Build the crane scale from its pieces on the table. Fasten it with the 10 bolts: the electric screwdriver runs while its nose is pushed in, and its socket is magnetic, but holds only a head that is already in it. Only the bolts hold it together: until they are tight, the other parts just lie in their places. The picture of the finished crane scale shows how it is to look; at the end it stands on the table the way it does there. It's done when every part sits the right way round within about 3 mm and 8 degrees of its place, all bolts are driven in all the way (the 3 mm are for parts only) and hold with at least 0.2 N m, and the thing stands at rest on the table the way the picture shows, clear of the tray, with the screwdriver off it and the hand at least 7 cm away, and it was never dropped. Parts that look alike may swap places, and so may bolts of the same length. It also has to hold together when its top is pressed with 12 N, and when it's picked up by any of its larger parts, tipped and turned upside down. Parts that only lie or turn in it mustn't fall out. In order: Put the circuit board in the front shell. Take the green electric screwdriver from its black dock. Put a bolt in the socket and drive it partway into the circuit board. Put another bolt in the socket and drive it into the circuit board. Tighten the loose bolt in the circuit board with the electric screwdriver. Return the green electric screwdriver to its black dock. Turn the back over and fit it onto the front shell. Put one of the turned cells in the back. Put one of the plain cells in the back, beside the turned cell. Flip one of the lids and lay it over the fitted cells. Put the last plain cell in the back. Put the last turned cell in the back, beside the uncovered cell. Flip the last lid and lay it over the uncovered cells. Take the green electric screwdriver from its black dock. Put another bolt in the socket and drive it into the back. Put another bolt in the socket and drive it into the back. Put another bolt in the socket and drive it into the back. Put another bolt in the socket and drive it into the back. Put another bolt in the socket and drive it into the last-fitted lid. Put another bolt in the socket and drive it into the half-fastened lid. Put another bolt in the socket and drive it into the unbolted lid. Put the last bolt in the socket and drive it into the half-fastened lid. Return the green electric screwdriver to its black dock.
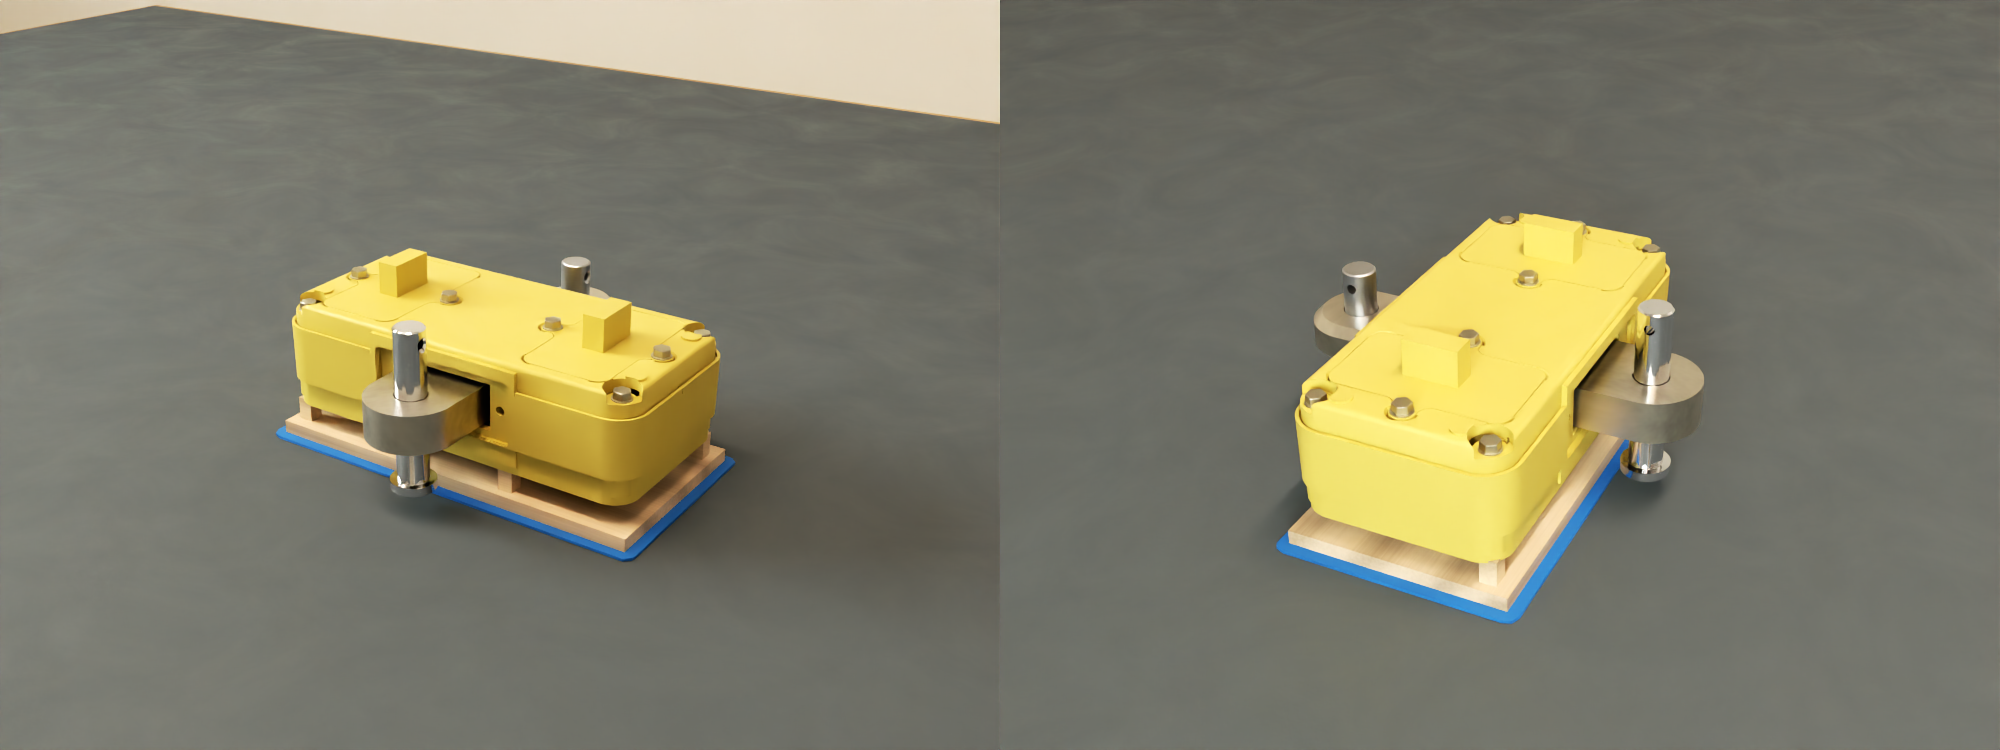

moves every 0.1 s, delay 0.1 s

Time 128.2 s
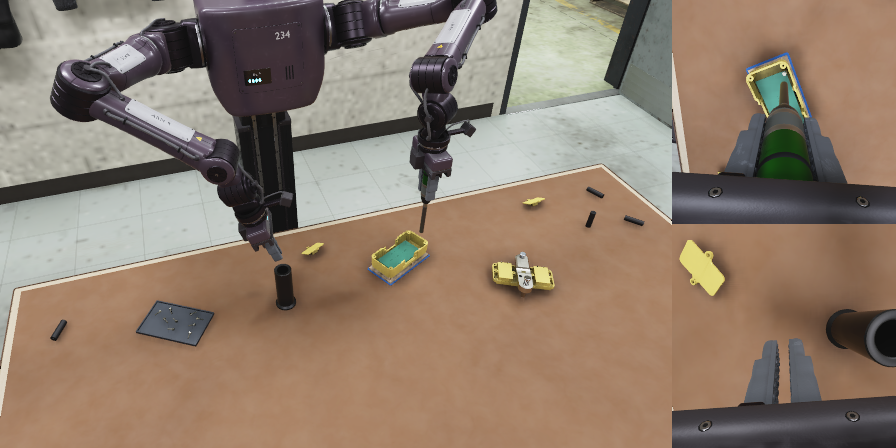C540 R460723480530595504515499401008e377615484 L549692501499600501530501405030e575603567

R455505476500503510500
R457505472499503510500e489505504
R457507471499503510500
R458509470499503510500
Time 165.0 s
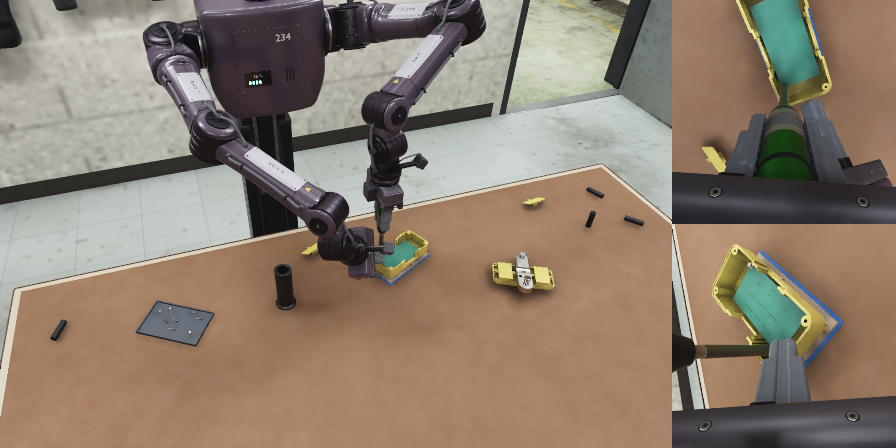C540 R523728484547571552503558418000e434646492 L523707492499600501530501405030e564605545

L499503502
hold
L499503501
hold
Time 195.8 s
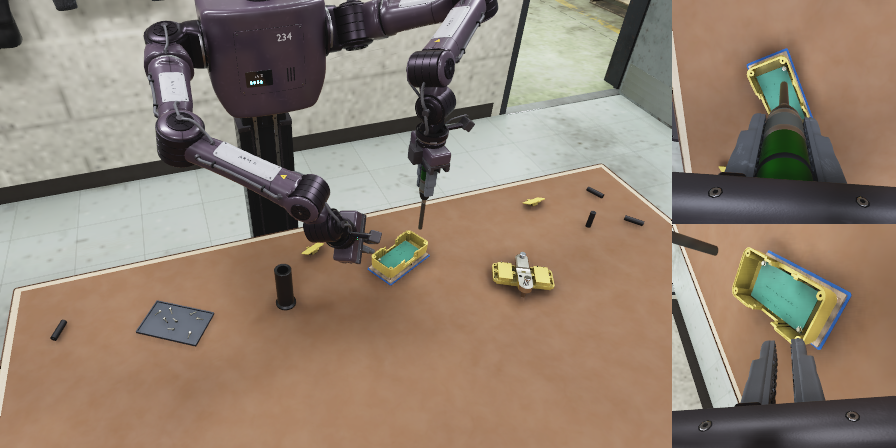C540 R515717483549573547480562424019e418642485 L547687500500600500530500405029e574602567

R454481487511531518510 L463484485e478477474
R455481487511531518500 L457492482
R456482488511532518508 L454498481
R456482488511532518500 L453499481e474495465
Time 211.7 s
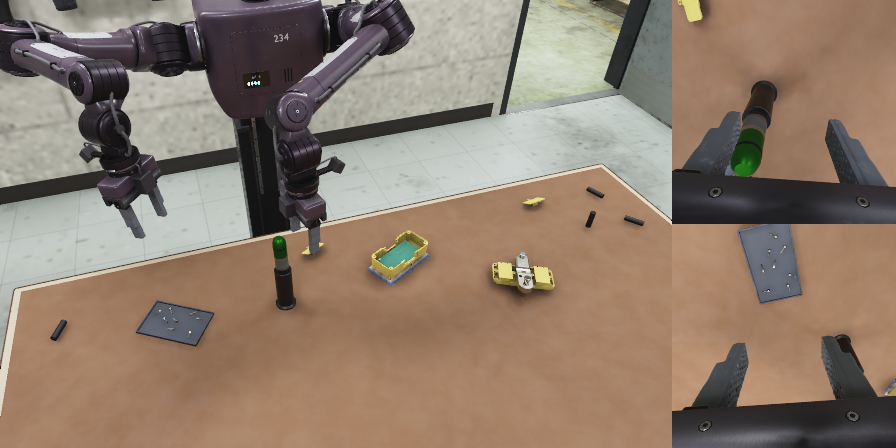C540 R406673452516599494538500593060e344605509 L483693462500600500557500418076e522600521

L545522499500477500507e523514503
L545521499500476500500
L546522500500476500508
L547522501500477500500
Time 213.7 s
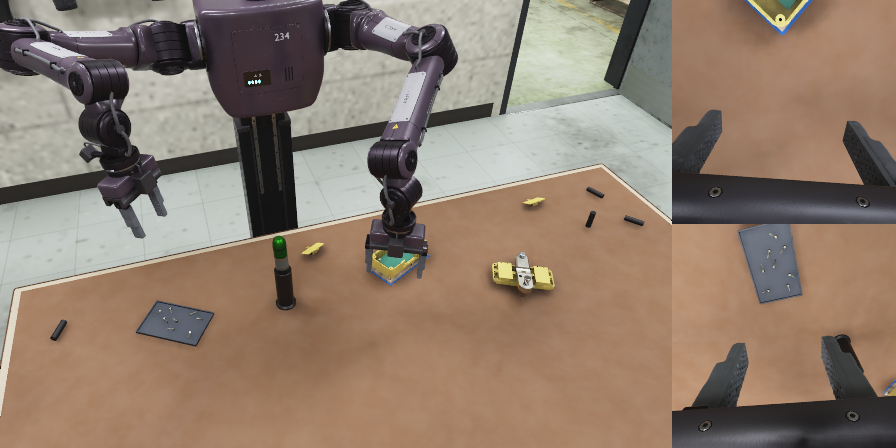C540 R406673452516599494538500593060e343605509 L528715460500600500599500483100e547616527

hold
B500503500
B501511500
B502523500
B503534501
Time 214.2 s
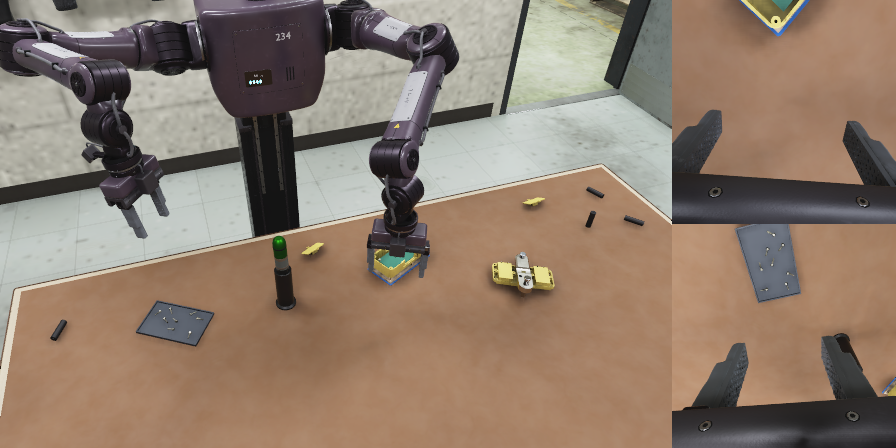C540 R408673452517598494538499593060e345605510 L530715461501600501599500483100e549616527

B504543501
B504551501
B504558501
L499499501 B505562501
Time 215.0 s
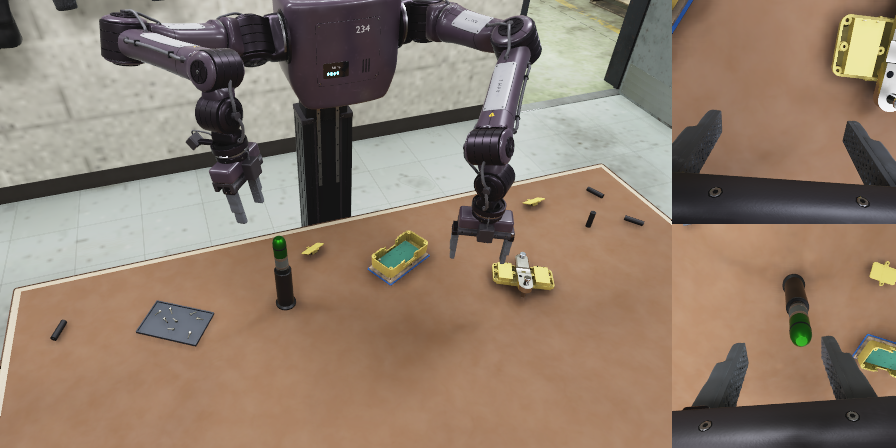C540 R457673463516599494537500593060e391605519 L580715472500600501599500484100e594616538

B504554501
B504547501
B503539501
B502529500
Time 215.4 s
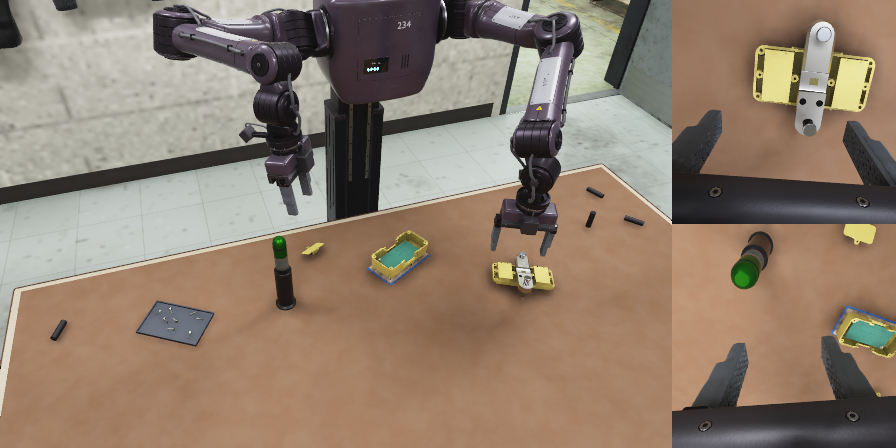C540 R481673469516599494537500593060e415605525 L603715478500600500599500484100e618616544

B502518500
hold
hold
hold
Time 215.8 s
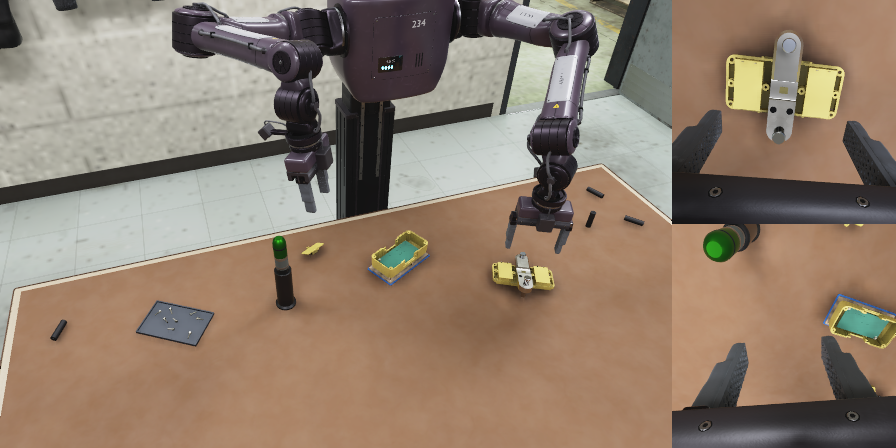C540 R487673470516599494537500593060e423605526 L610715479500600500599500484100e627616546

hold
hold
hold
hold
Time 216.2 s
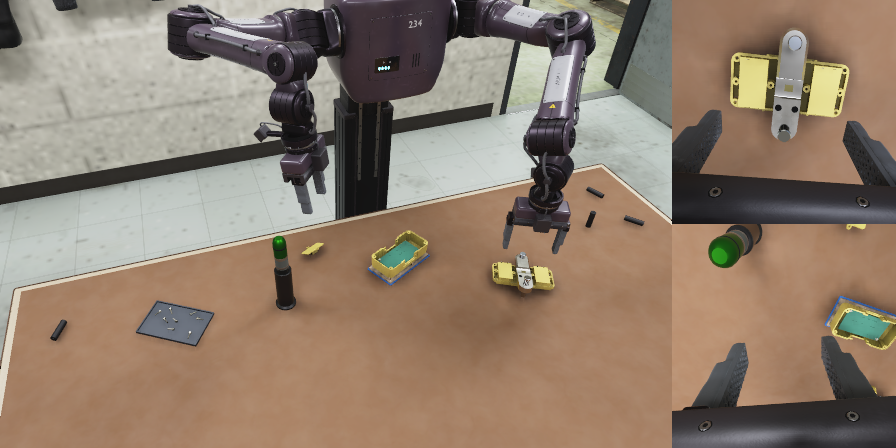C540 R486673470516599494537500593060e423605526 L609715479500600500599500484100e626616546

hold
hold
hold
hold
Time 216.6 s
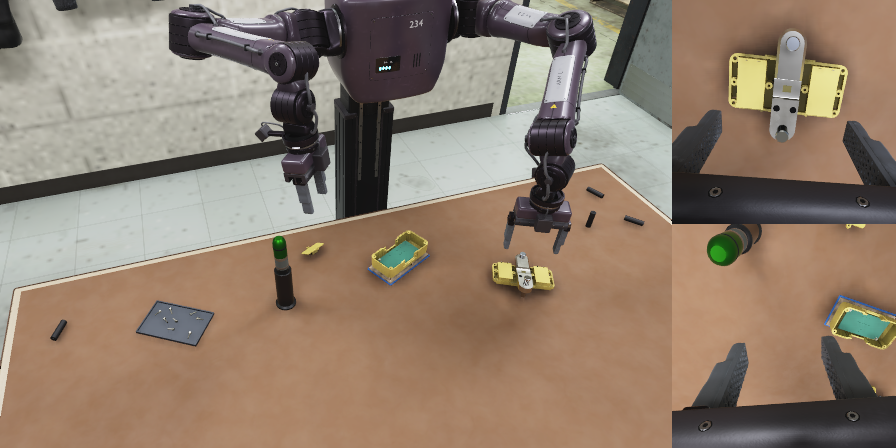C540 R486673470516599494537500593060e423605526 L609715479500600500599500484100e627616546

hold
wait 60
L501502501499500500486
L501508499498500500500
L500515498497501501461
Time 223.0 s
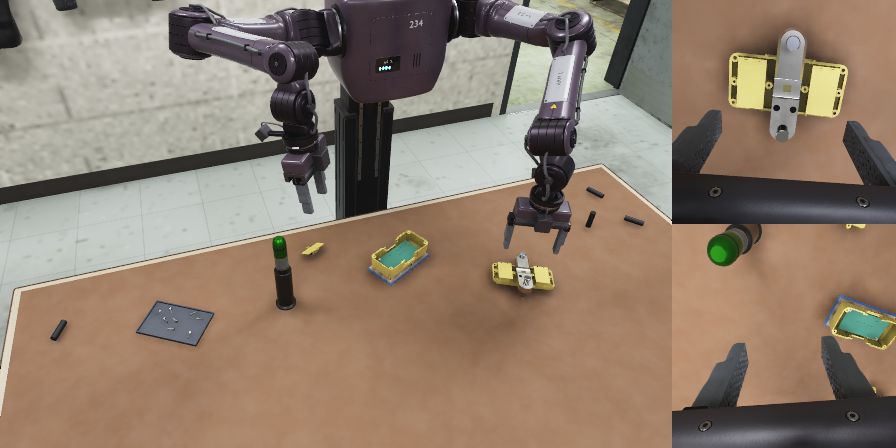C540 R486673470516599494537500593060e423605526 L609716479500600500599500484100e627616546

L500521496495502501500
L500524496494501500460
L500523497496501500464
L500520498497501500476
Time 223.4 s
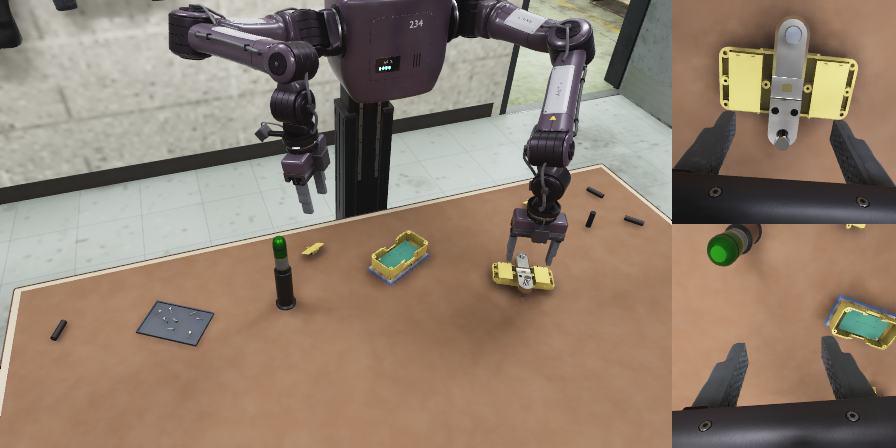C540 R486673470516599494537500593060e423605526 L609724477499600494598499483070e628621546

L500518498
L501516499
L500514500
L500510500
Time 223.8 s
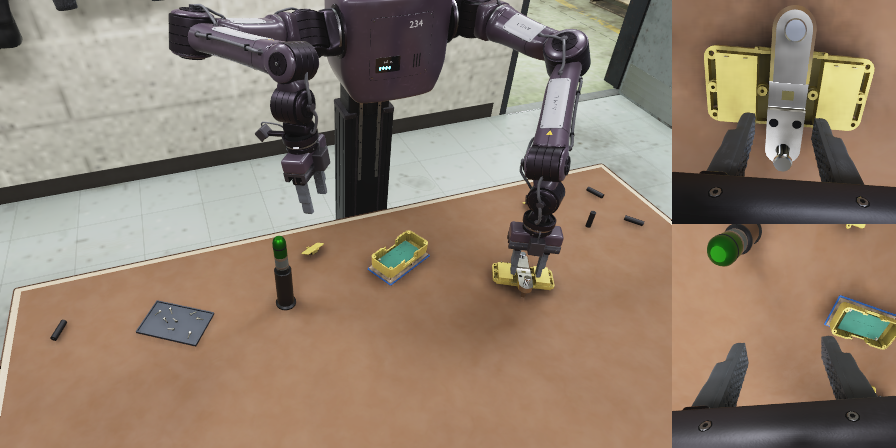C540 R486673470516599494537500593060e423605526 L609733476499600491598499482046e627627545

L500505501
L501500501500500500503
hold
hold
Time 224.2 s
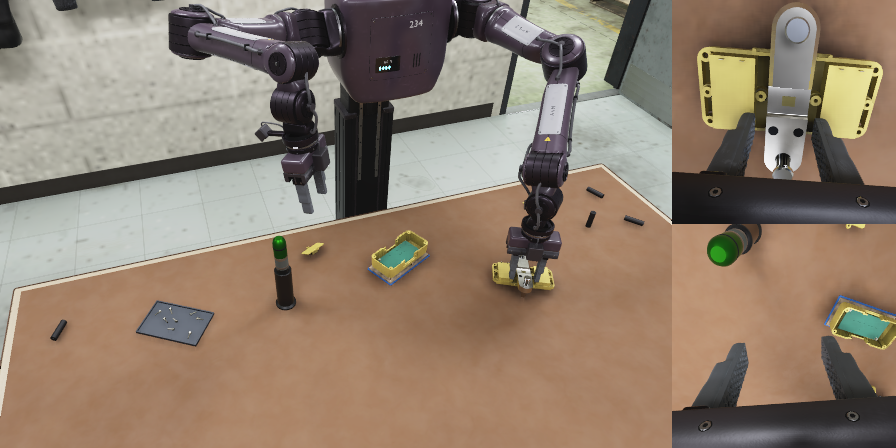C540 R486673470516599494537500593060e423605526 L609736475499600491598499482046e625629544

hold
L501500502500500500503
L501500502500500500495
hold
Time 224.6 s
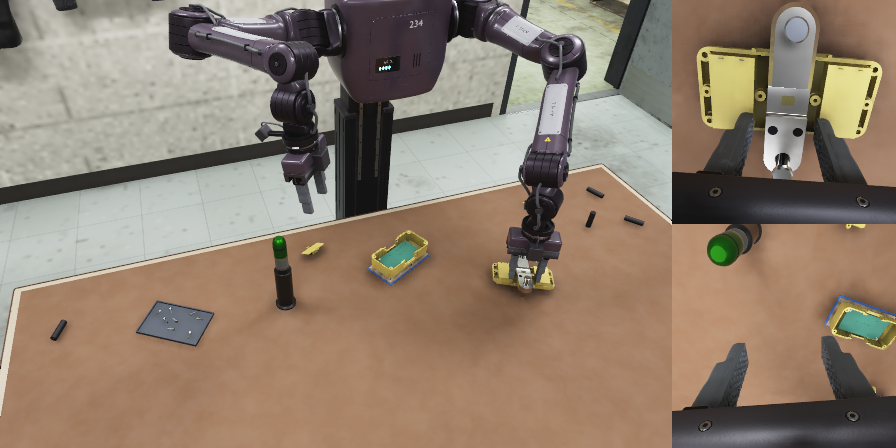C540 R486673470516599494537500593060e423605526 L609736475499600492598499482049e625629544

hold
L501500502500500500505
hold
hold
L500500502500500500460
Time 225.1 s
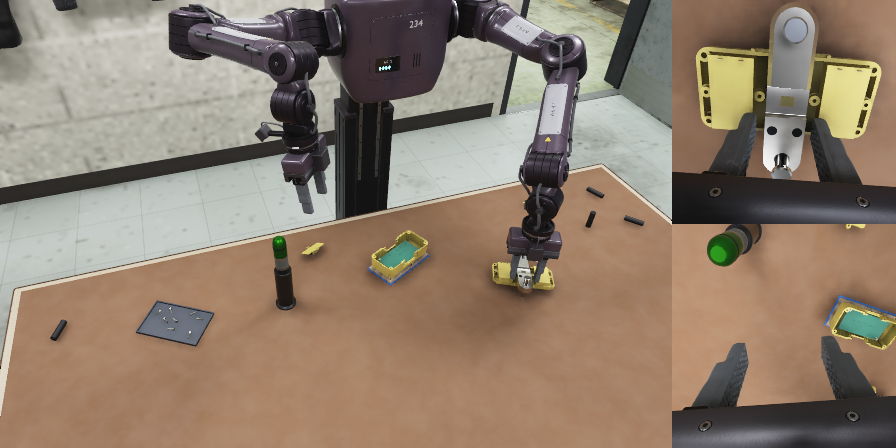C540 R486673470516599494537500593060e423605526 L609736475499600492598499482044e625629544

L500500502500500500460
L500500501500500501468
hold
hold
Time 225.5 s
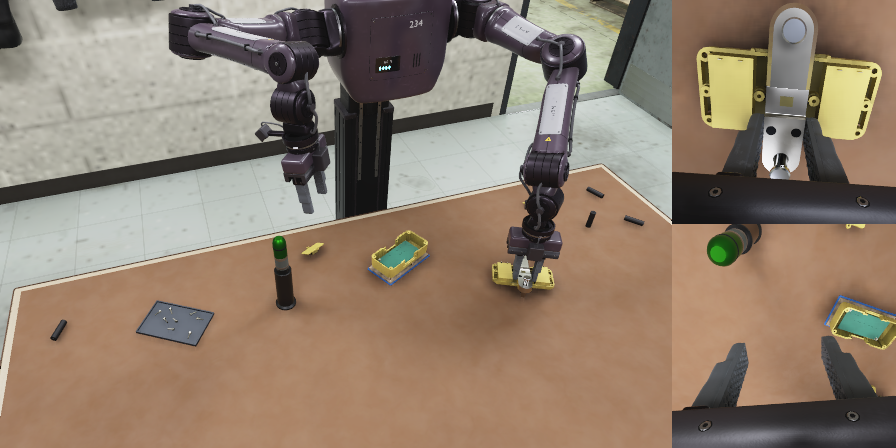C540 R486673470516599494537500593060e423605526 L609736475499600492598500482032e626629545

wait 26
R501499502500500500504
R505501504500498497500 L500495502
R511504507501496493505 L500489502e500492500
R520508515502493486500e491513507 L501478501
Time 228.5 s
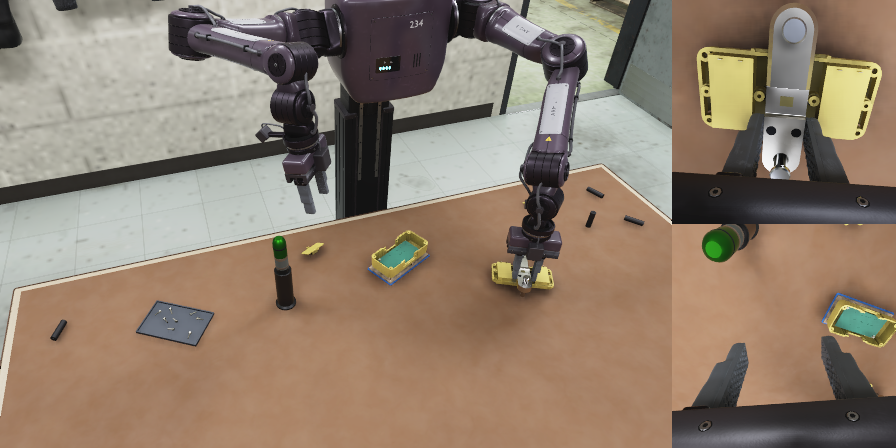C540 R488673470519598495535498594060e423605527 L608735475499600492598500481032e626629545

R530512524503489478508 L499468502
R538515530503486472500 L498460503499500500500
R541517534503485469500 L498459504499501501500
R543516534502485466500 L493464506497505506500
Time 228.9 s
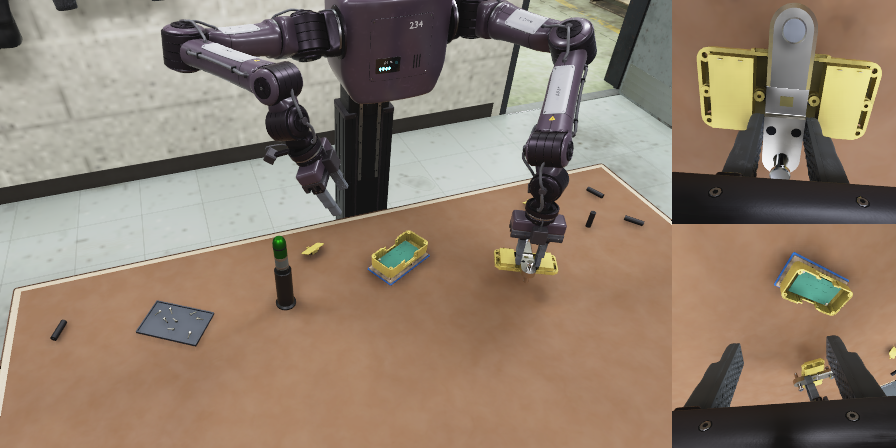C540 R501680480551586505515485598068e416614532 L608722476498600490598500481032e629620547

R544517534501486465500 L486475512495509511500
R543516534500487465500 L481484516492512514500
R542514534499489464500 L477487517491514516500
R540513532498491464500 L476488518491514517500
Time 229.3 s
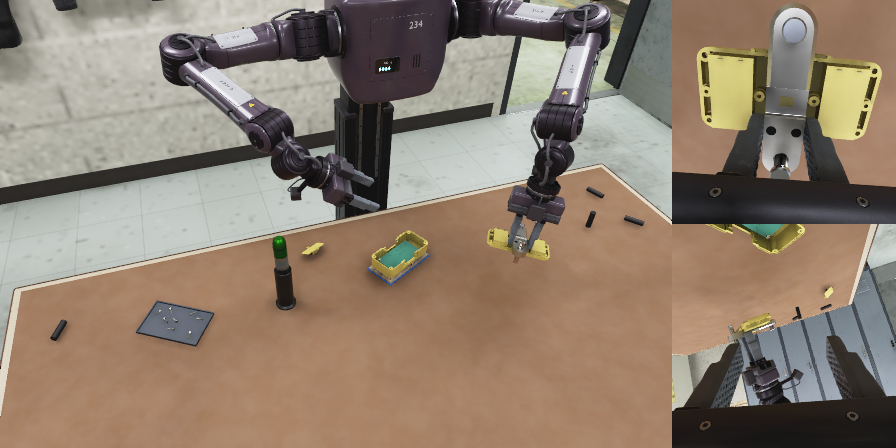C540 R520687495584550521485483598068e412624537 L601712481480596483593513467032e639616556

R537513530497493465500 L475487518490513517500
R534511528497495471500 L475487518489513516500
R531508525498496477500 L475487519488513516500e516509525
R526504517499498486500e520526481 L475486519487513516500
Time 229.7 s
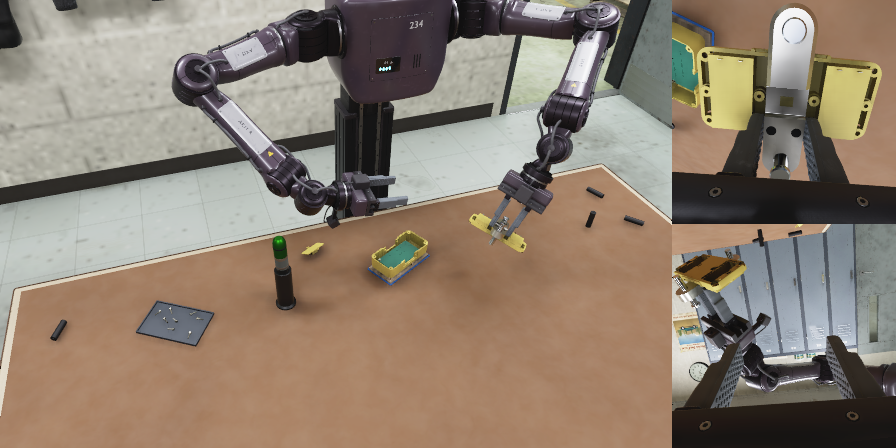C540 R536692507595508530470497595068e420631527 L590707488453585475579528445032e650620569

R520502511 L476486520487512516500e512512524
R511501506500500499500e505510496 L476487522486511515500
R504498502 L476484519484510515500e508510521
Re501504500 L477487521485510515500
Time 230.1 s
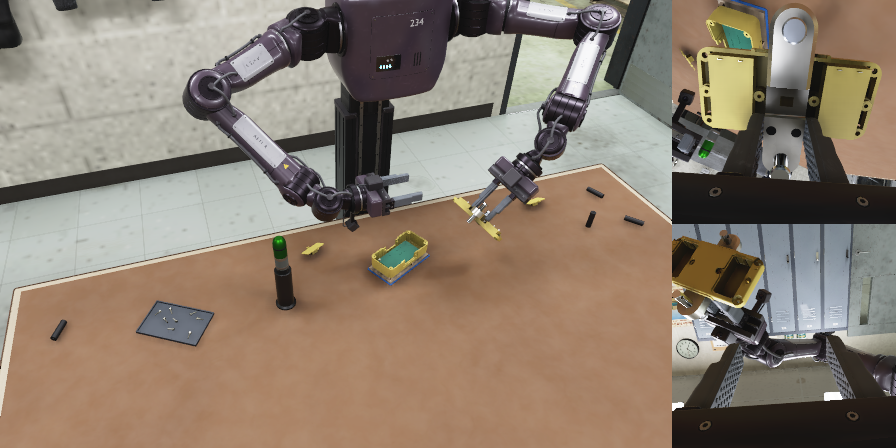C540 R544693510595500531469500595068e426637521 L579702496431565469561530427032e656625581

L478483519484509516500e505511516
L477487521484508515500
L477483520482507515500
L478485521482507515500
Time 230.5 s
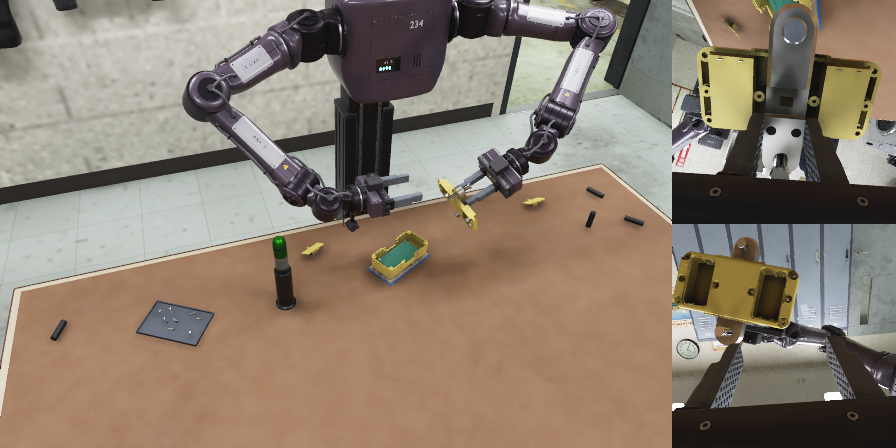C540 R544693510595500531469500595068e425638522 L569695504414539467544522413032e658630590

L479485520483506515500
L480486518484505514500
L482488517485504513500
L486491514488503510500
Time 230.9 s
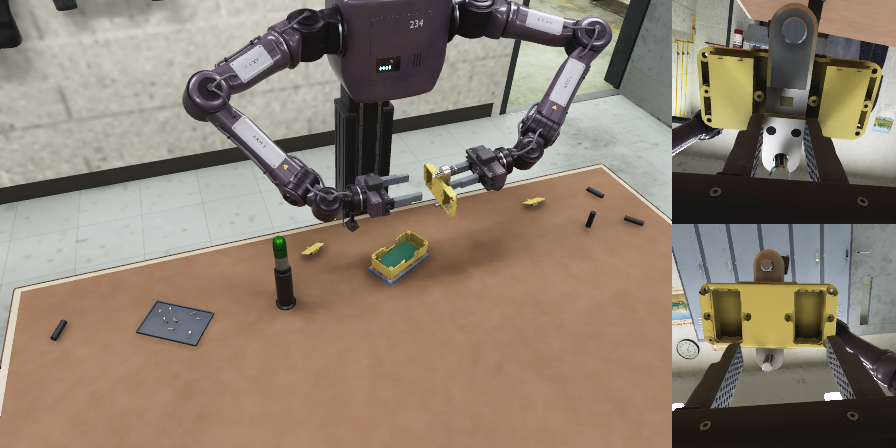C540 R544693510595500531469500595068e425638522 L560690512406511468533507406032e658637593

L491493509493502506500
L496495505496501503500
hold
hold
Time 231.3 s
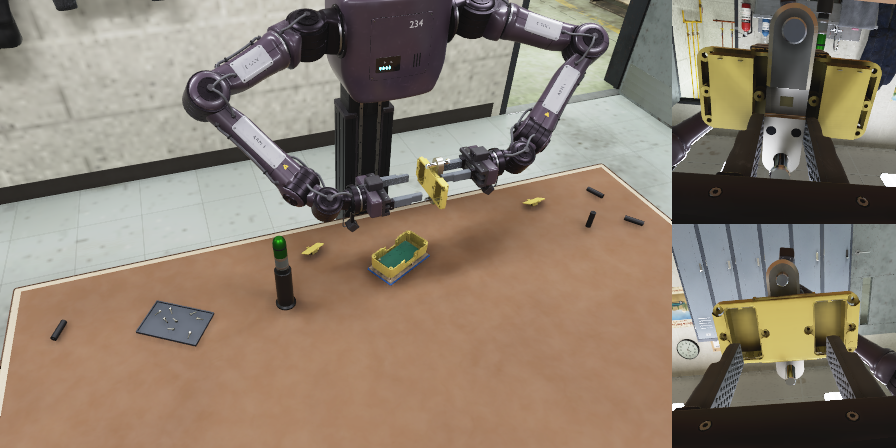C540 R544693510595500531469500595068e425638522 L557688515405500470530500405032e657641593

hold
L500499501500500501500
hold
hold
L499498501
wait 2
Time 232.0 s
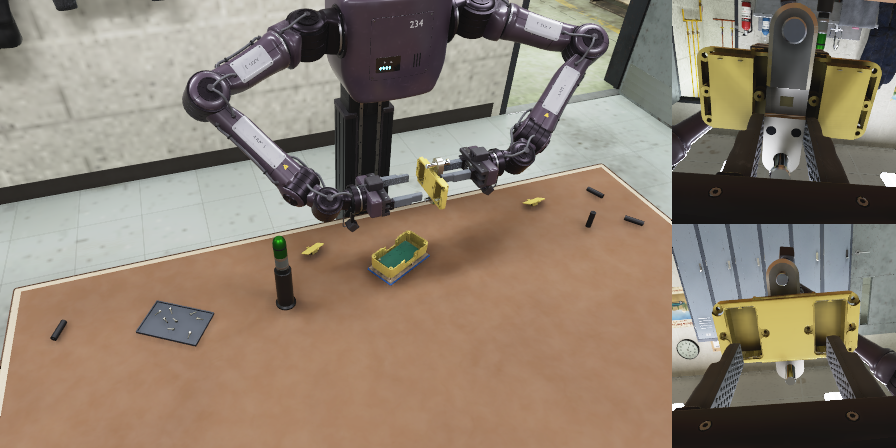C540 R544693510595500531469500595068e425638522 L557688515405500470530500405032e657641593

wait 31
R504499503
R509499506
R514499508500499500500
R518499508
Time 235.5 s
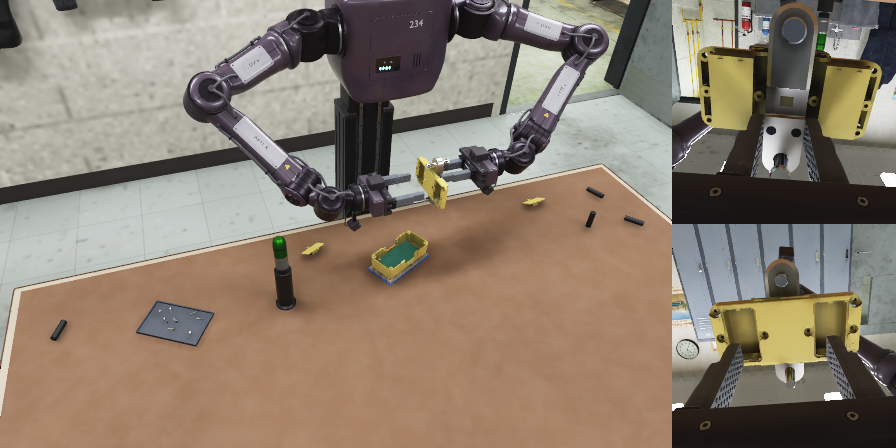C540 R545693511595500531469500595068e426639521 L556688515405500470530500405032e657641593

R517499507500499500500e513503489
R514500507
R511499505500500500500
R508499504
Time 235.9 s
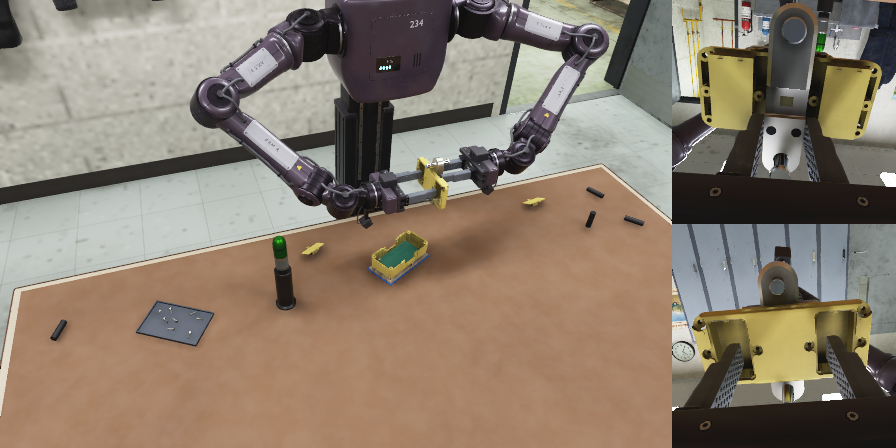C540 R553693514595500533467500595068e431640517 L557688515405500470530500405032e657641593

R505499503
hold
hold
hold
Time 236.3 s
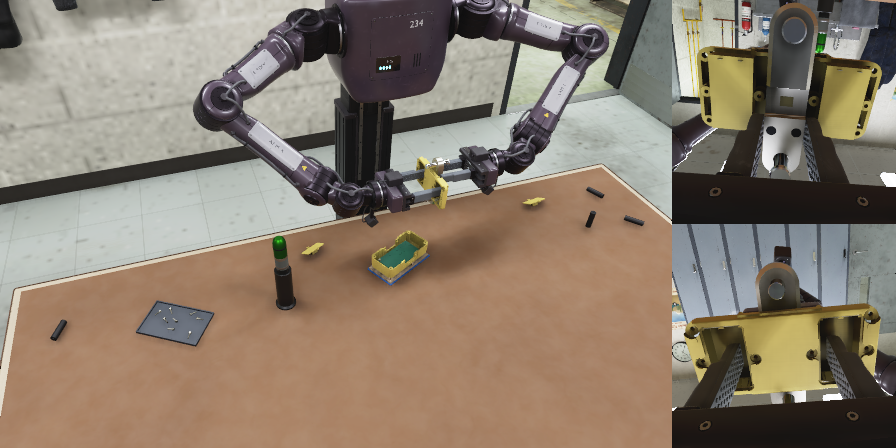C540 R555693515595500533467500595068e432641516 L557688515405500470530500405032e657641593

hold
R499499501500500500460
R499499502500500500460
R500499502500500500460
R500500501500500500460
R500500501500500500490
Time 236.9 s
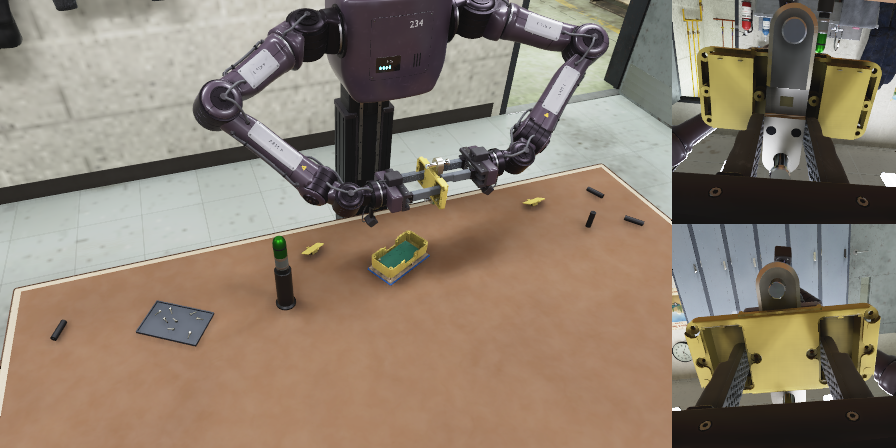C540 R555693515595500532468500595056e432641516 L557688516405500470530500405032e657641593

R500499501500500500490
R499499501500500500490
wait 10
L500498501499500501514
L500499501500500500500
hold
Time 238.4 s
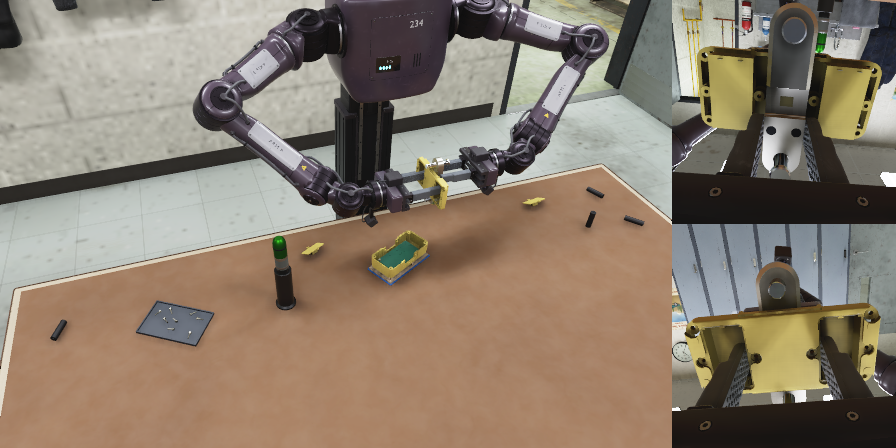C540 R555693515595500532468500595056e432641516 L557688515405500470530500405032e657641592

R500499502
hold
hold
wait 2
R500498501
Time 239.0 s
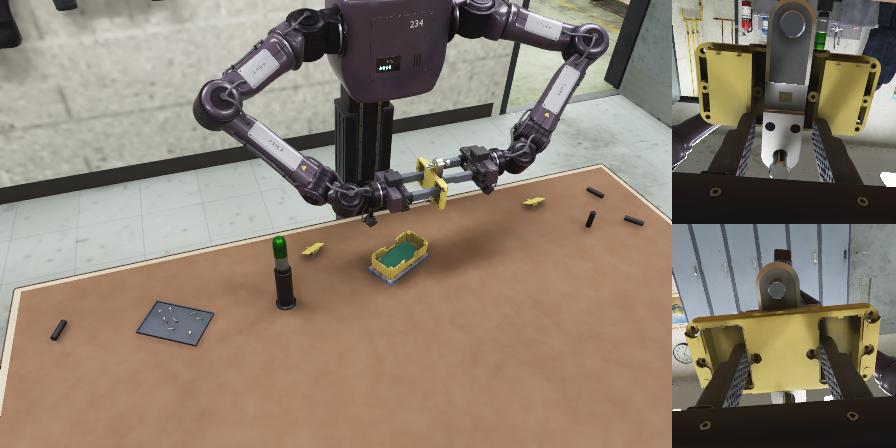C540 R555693515595501532468499595056e432641516 L557687515405500470530500405046e657641593

hold
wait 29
R496498500 L504499503
R490498498 L512499506
R484499496498500500500 L521500508500500499500
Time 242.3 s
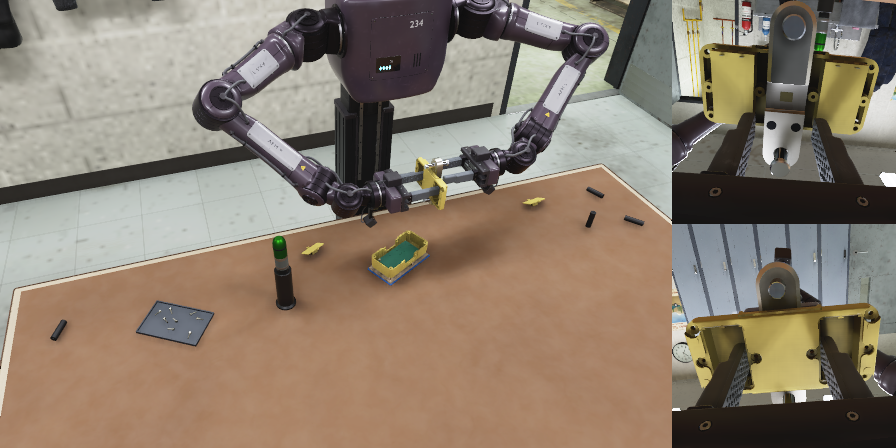C540 R554693515595500532468500595056e432641517 L558688516405500470530501405046e657641593

R480501495495499501500 L528501508502499497500
R482503495490497503500 L534504506506498493500e505482520
R489505496482496506500 L541508505511497487500
R495507496477495508500e499484497 L546511504514496483500
